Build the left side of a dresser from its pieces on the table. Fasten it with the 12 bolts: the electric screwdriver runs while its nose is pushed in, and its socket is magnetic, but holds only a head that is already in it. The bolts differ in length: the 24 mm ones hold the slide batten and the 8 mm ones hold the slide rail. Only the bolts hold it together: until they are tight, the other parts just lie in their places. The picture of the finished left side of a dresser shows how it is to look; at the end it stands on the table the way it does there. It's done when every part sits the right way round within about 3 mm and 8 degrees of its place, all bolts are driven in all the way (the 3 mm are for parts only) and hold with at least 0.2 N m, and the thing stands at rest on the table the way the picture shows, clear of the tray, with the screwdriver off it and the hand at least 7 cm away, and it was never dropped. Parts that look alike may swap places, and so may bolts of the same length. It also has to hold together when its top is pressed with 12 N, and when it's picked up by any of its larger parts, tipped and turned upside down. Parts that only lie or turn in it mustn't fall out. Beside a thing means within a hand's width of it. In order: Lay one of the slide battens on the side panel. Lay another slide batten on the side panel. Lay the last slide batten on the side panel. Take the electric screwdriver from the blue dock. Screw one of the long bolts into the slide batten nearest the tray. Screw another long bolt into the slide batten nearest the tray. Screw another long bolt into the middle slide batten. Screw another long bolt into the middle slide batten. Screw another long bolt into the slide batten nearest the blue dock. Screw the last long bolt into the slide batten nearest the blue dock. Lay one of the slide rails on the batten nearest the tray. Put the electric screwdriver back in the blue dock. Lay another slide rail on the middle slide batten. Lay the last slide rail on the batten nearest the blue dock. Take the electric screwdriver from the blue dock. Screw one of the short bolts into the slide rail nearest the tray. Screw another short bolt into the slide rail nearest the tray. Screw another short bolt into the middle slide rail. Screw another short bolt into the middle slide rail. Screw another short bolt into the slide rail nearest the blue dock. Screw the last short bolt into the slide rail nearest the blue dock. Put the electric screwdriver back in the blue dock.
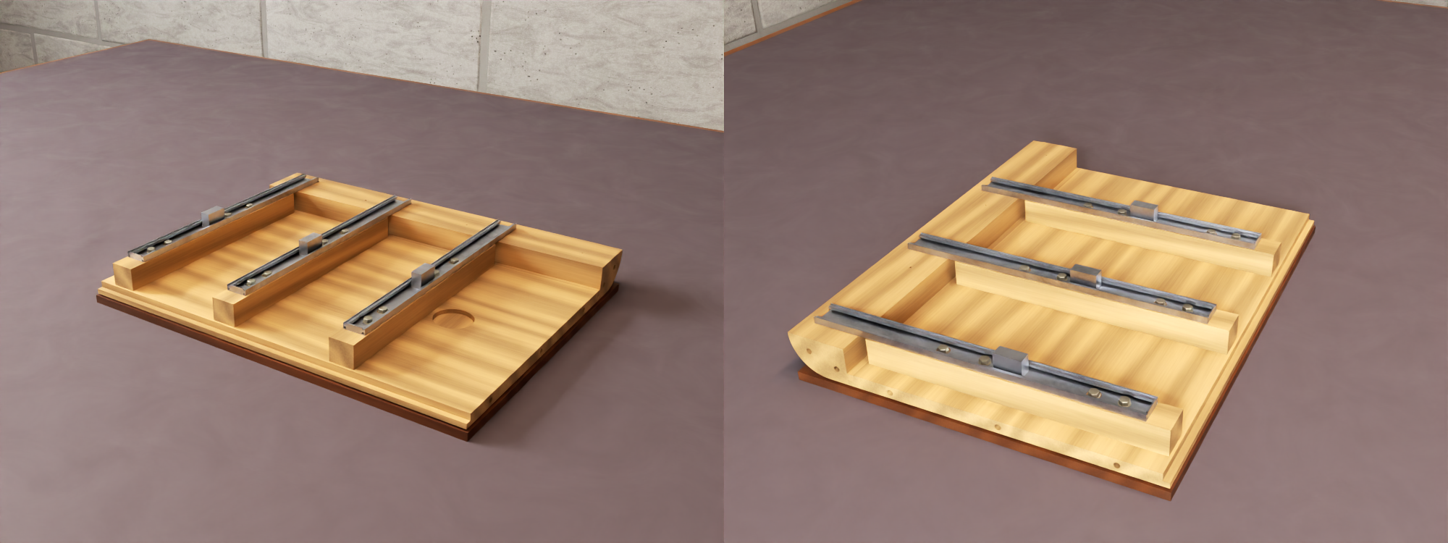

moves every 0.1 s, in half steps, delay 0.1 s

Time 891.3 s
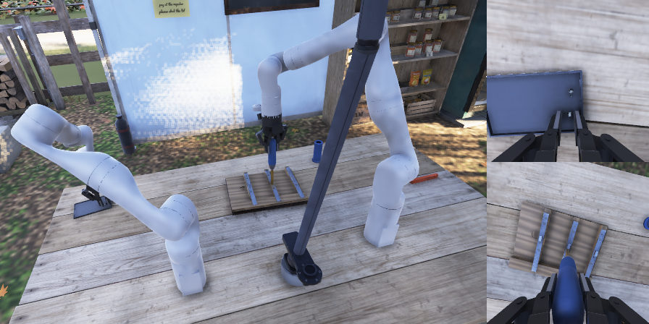C534 R520656501501600500590499543032e584543472 L343704485501600500594500535018e363583421

hold
hold
hold
hold
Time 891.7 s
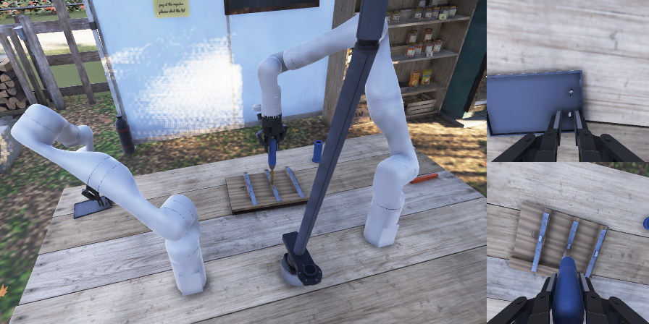C534 R520656501501600500590499543032e584543472 L343704485501600500594500535018e363583421

hold
hold
hold
hold
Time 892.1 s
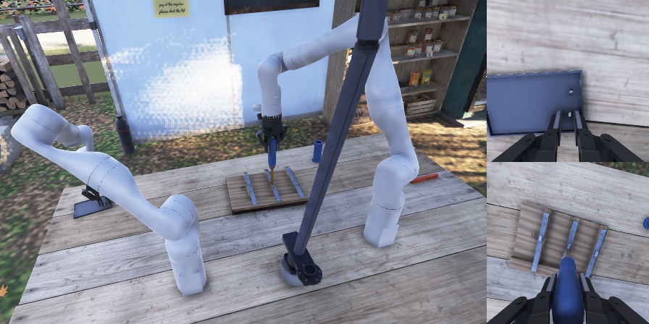C534 R520656501501600500590499543032e584543472 L343704485501600500594500535018e363583421

hold
hold
hold
hold
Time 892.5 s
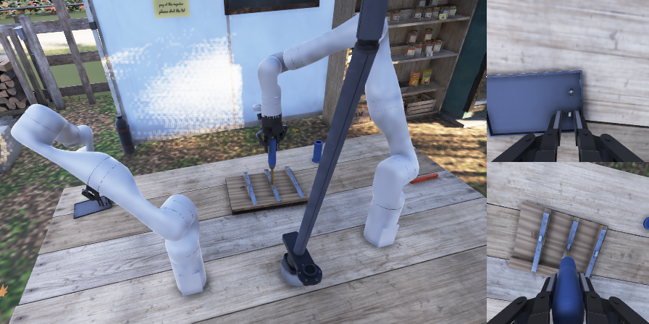C534 R520656501501600500590499543032e584543472 L343704485501600500594500535018e363583421

hold
hold
hold
hold
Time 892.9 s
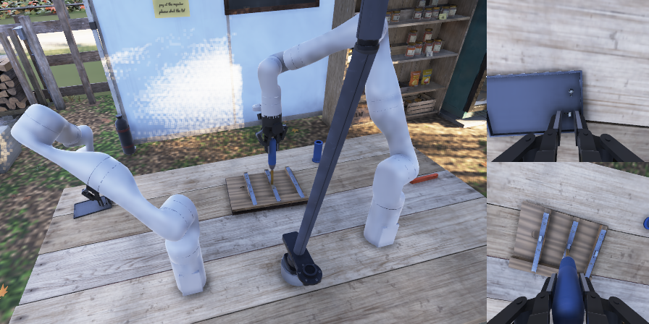C534 R520656501501600500590499543032e584543472 L343704485501600500594500535018e363583421

hold
hold
hold
hold
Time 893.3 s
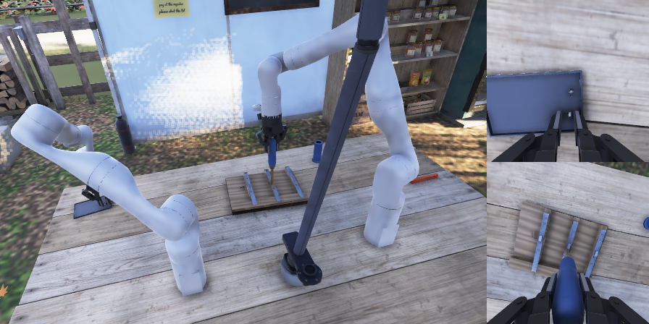C534 R520656501501600500590499543032e584543472 L343704485501600500594500535018e363583421

hold
hold
hold
hold
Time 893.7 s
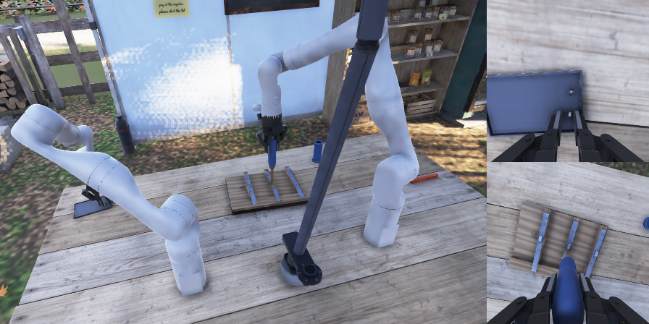C534 R520656501501600500590499543032e584543472 L343704485501600500594500535018e363583421

hold
hold
hold
hold
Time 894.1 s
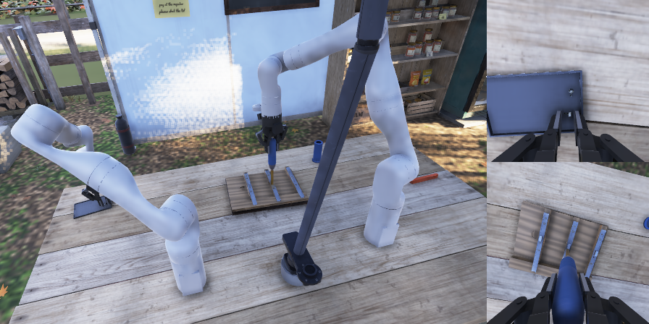C534 R520656501501600500590499543032e584543472 L343704485501600500594500535018e363583421

hold
hold
hold
hold
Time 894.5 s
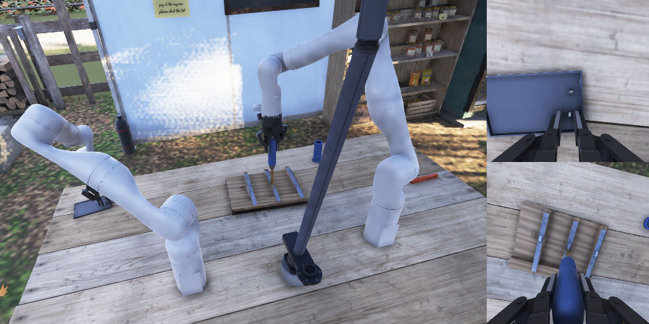C534 R520656501501600500590499543032e584543472 L343704485501600500594500535018e363583421

hold
hold
hold
hold
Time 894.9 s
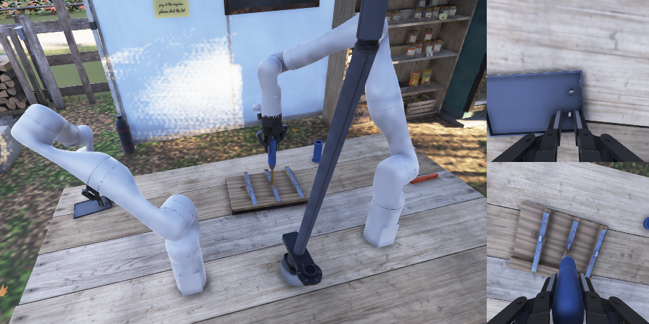C534 R520656501501600500590499543032e584543472 L343704485501600500594500535018e363583421

hold
hold
hold
hold
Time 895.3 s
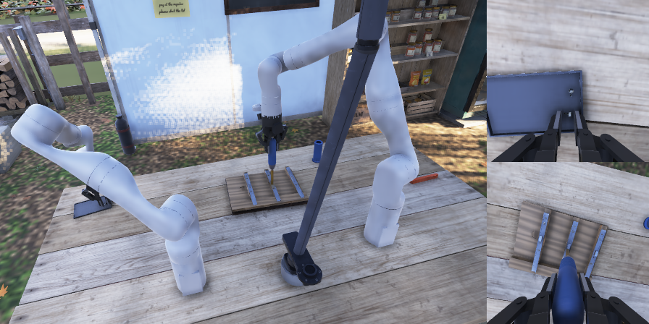C534 R520656501501600500590499543032e584543472 L343704485501600500594500535018e363583421

hold
hold
hold
hold
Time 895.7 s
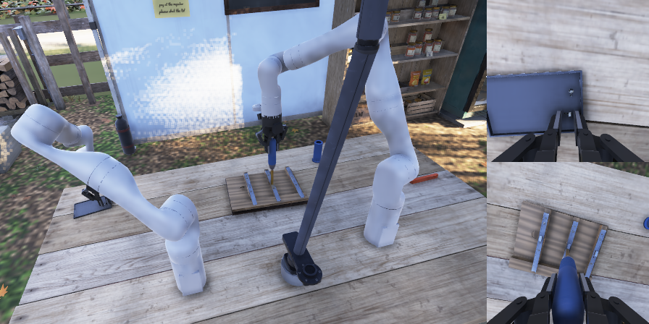C534 R520656501501600500590499543032e584543472 L343704485501600500594500535018e363583421

hold
hold
hold
hold
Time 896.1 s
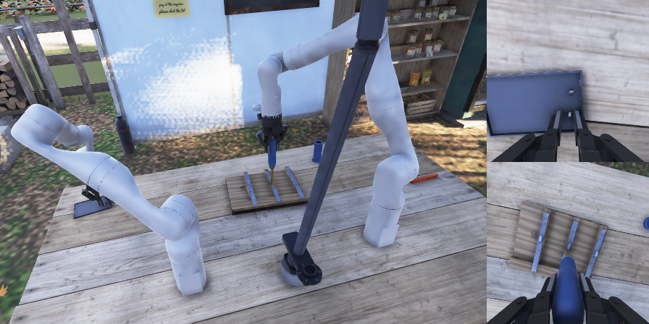C534 R520656501501600500590499543032e584543472 L343704485501600500594500535018e363583421

hold
hold
hold
hold
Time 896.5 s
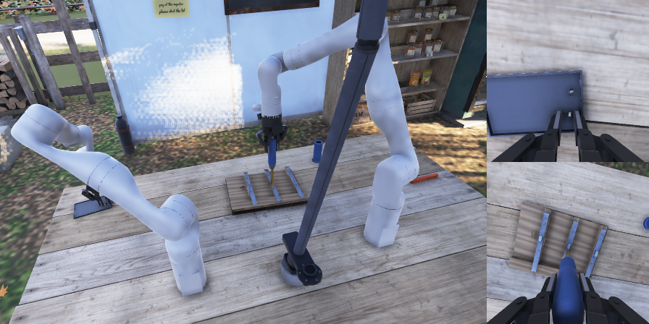C534 R520656501501600500590499543032e584543472 L343704485501600500594500535018e363583421

hold
hold
hold
hold
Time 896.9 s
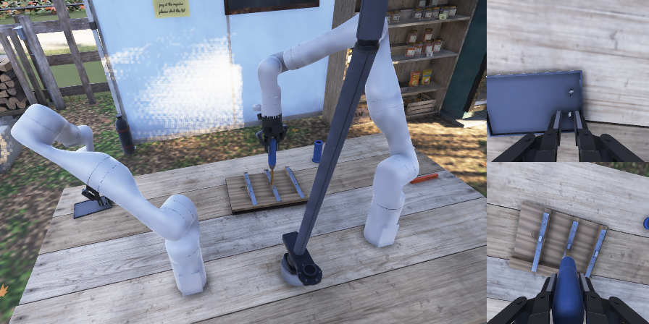C534 R520656501501600500590499543032e584543472 L343704485501600500594500535018e363583421

hold
hold
hold
hold
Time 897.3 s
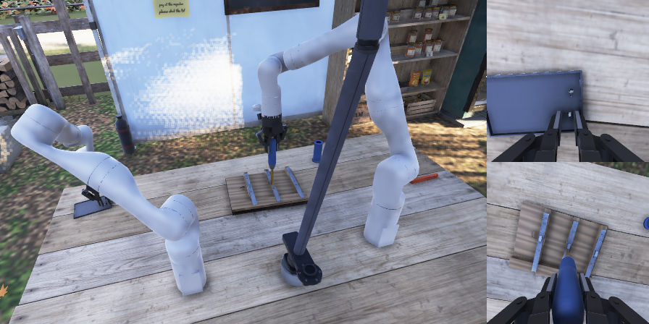C534 R520656501501600500590499543032e584543472 L343704485501600500594500535018e363583421

hold
hold
hold
hold
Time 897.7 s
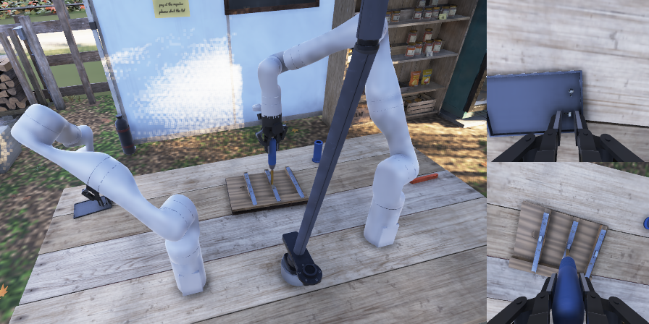C534 R520656501501600500590499543032e584543472 L343704485501600500594500535018e363583421

hold
hold
hold
hold
